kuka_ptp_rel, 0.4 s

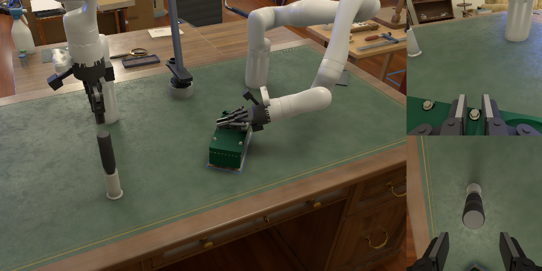R joints -15 16 -7 89 2 75 97, 475 -401 301, 0 0 -100, -100 0 0, 54. L joints -15 68 -36 99 -44 54 147, 407 -1 106, -38 -87 -30, -91 42 -5, 16. Camera 1319 -482 829, -73 32 -60, 40 91 0

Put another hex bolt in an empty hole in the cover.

L: PTP_REL {A1 -0.05, A2 -1.65, A3 0.66, A4 -0.17, A5 -0.36, A6 1.78, A7 -1.11}
L: GRIP(16.6)
